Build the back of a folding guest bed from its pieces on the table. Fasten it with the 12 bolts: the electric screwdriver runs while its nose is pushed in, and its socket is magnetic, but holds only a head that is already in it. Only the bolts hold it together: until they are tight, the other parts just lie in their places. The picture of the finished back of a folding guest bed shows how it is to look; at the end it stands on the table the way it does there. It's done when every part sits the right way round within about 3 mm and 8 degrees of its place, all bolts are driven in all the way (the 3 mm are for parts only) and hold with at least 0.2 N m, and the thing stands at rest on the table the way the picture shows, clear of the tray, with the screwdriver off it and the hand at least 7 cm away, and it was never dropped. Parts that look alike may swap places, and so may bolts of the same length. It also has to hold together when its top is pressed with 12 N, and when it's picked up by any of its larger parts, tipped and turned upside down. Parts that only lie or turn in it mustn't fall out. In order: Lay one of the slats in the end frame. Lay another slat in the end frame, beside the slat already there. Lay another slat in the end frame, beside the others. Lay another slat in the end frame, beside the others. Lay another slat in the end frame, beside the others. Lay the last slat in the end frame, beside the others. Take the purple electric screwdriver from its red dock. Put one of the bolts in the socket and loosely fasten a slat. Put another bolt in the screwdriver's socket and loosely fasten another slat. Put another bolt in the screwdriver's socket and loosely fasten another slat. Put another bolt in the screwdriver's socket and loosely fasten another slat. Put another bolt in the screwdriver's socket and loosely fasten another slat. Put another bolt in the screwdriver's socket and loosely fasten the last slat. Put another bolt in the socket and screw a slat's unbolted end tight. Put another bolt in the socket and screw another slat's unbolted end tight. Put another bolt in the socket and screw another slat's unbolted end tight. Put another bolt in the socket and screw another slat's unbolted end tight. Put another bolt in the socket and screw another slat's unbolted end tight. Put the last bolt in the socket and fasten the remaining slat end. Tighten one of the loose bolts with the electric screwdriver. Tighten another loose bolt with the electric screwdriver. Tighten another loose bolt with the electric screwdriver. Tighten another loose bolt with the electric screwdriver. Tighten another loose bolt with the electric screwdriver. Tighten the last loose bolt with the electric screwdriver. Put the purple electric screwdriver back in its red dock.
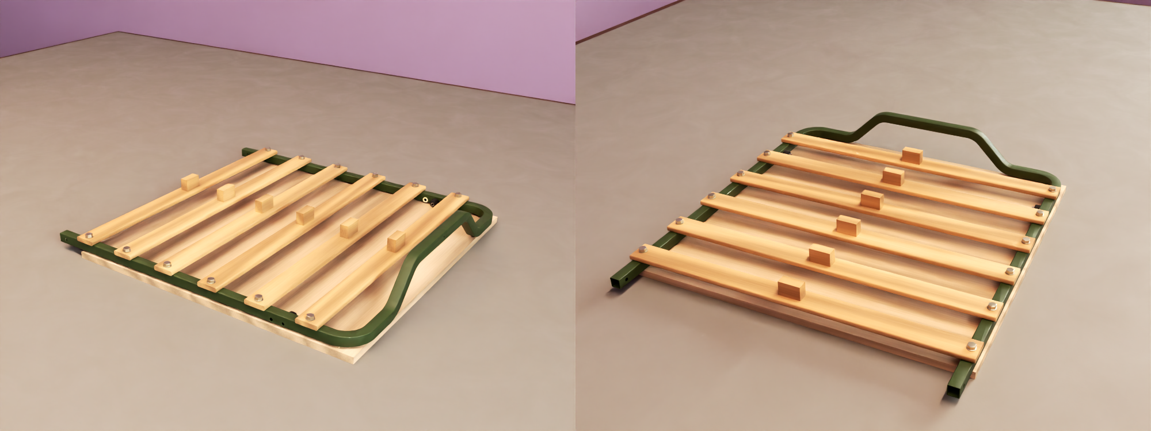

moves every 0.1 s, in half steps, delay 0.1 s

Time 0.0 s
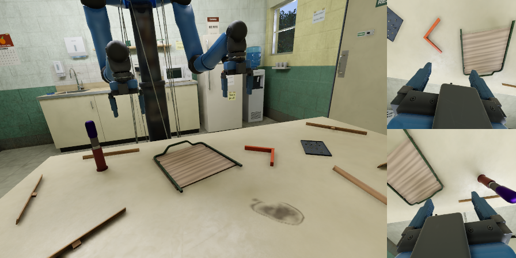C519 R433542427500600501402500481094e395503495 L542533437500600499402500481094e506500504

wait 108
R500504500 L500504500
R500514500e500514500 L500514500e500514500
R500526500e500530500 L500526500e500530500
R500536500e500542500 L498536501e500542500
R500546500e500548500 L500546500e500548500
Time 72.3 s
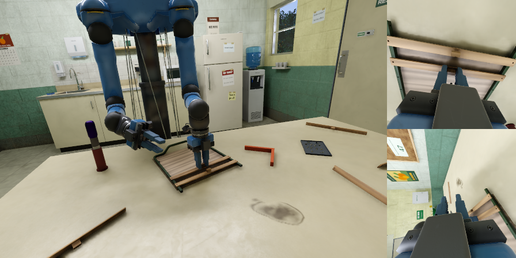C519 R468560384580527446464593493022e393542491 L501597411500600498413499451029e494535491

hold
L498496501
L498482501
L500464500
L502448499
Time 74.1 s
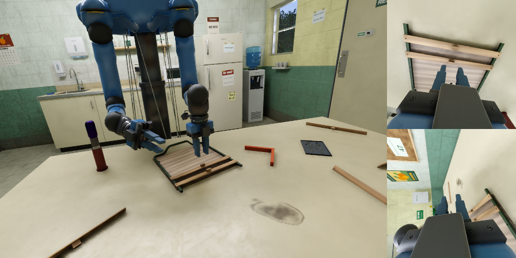C519 R469560384580527446464593493022e393542491 L501584411500600498413499451028e495535491

L507502499501500502500 B512542500
L510504500 B514551500
B515556500
B515555501
B514551500
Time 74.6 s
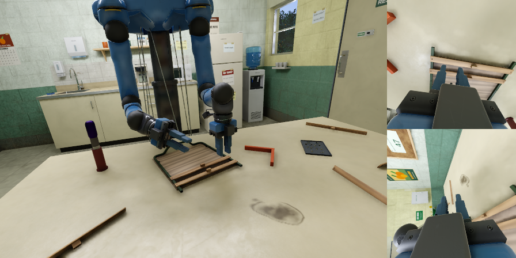C519 R494560382580527446464593493022e418542489 L526584409499600499413499451028e519535488

B512543500
B509532500
B505519500
hold
hold
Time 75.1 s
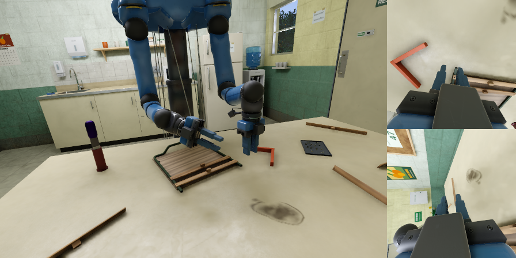C519 R516560380580527446464593493022e439542487 L548584407499600499413498451028e541535487

hold
hold
hold
hold
hold
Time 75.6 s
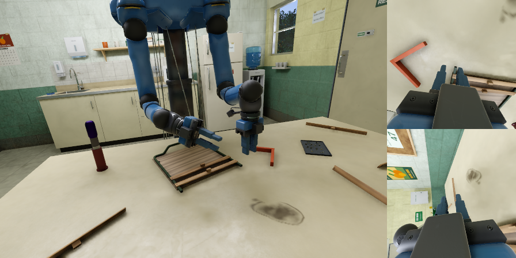C519 R515560380580527446464593493022e439542487 L547584408500600499413499451028e540535487

hold
hold
hold
hold
hold
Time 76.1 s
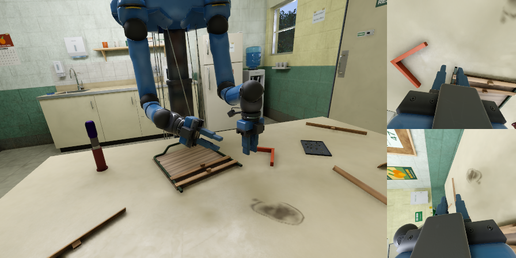C519 R515560380580527446464593493022e439542487 L547584408500600499413499451028e541535487

hold
R494502499501502502500
R481506495504506507500
R463512489504510515504
R448518484507514521500
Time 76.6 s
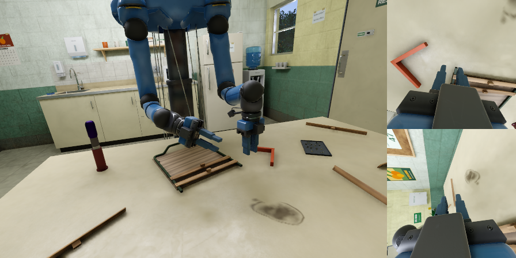C519 R513561380578530445462592495022e439542487 L547584408499600499413499451028e541535487

R439524480509518526500
R435526478509520529500
R434526477509520529500
R434526477509520529500
R431524476509520529500
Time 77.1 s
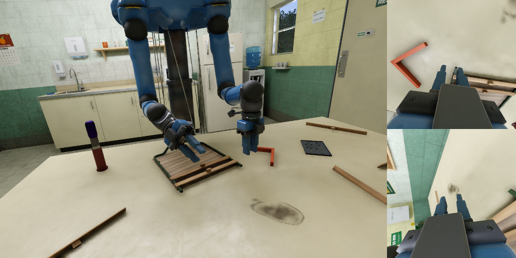C519 R497567374559550437441580509026e438542488 L547584408499600499413499451028e541535487

R430524478510520528500
R429524480511520530500
R429522480510520531500
R431522479509520529504
R431524482509520529500
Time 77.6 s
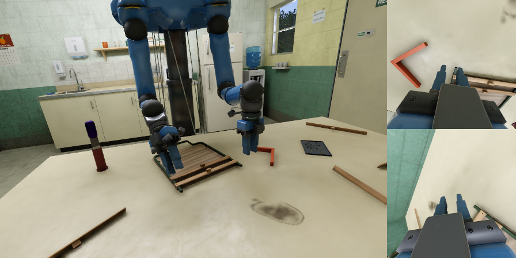C519 R478574367529569433424559528026e438541484 L547584408499600499413499451028e541535487

R431522482509520529500
R431522482511520530500
R429522480511520530500
R427522480509520529500
R428522482509520529500
